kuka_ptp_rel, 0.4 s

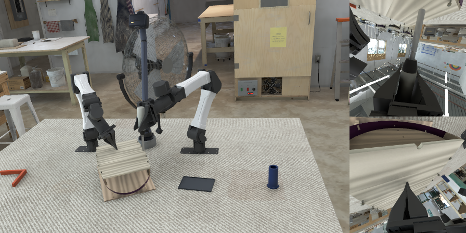R joints 35 -10 118 39 69 1, 284 -67 129, 21 59 -78, -68 66 31, 0. L joints 36 -30 129 2 90 0, 360 82 261, 79 -58 -20, 59 81 1, 29. Camera 1657 535 852, -91 -20 -37, -18 98 -8

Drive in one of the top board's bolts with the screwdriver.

L: PTP_REL {A1 -7.22, A2 5.31, A3 -3.98, A4 3.10, A5 -10.89, A6 -3.10}
L: GRIP(19.4)
